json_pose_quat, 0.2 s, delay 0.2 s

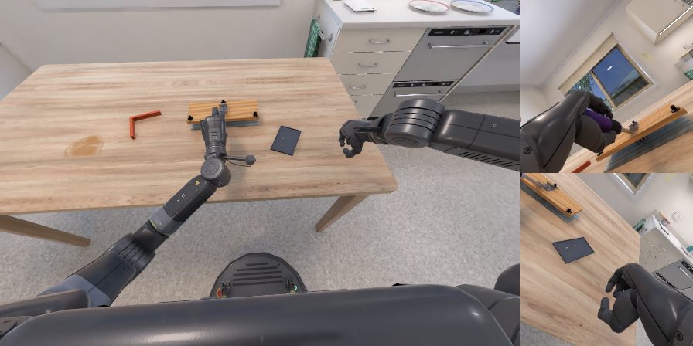R 441 -286 143, 0 0 -100, 100 0 0, 2, tips 18 34 107, 18 60 108, 7 43 74, -10 40 66, -21 39 60. L 602 103 128, 86 8 -51, -51 -3 -86, 22, tips 15 -27 124, 24 -62 125, 5 -66 124, -10 -43 56, -22 -42 50. Base. Head -3 53. Camera 106 -6 561, 53 -3 -84, -6 -100 0
{"right": {"position": [0.441, -0.286, 0.143], "rotation": [0.003, -0.706, -0.708, -0.001], "gripper": 0.002, "thumb": [0.018, 0.034, 0.107], "index": [0.018, 0.060, 0.108], "middle": [0.007, 0.043, 0.074], "ring": [-0.010, 0.040, 0.066], "little": [-0.021, 0.039, 0.060]}, "left": {"position": [0.602, 0.103, 0.128], "rotation": [0.370, -0.636, 0.591, -0.332], "gripper": 0.022, "thumb": [0.015, -0.027, 0.124], "index": [0.024, -0.062, 0.125], "middle": [0.005, -0.066, 0.124], "ring": [-0.010, -0.043, 0.056], "little": [-0.022, -0.042, 0.050]}, "base": [0.000, 0.000, 0.000], "head": [-0.059, 0.922]}

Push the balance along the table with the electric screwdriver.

{"right": {"gripper": 0.003, "thumb": [0.018, 0.034, 0.106], "index": [0.018, 0.061, 0.108], "middle": [0.007, 0.043, 0.073]}, "left": {"position": [0.602, 0.103, 0.129], "rotation": [0.370, -0.636, 0.590, -0.333], "gripper": 0.007, "thumb": [0.017, -0.050, 0.116], "index": [0.023, -0.056, 0.123], "middle": [0.006, -0.057, 0.121]}}
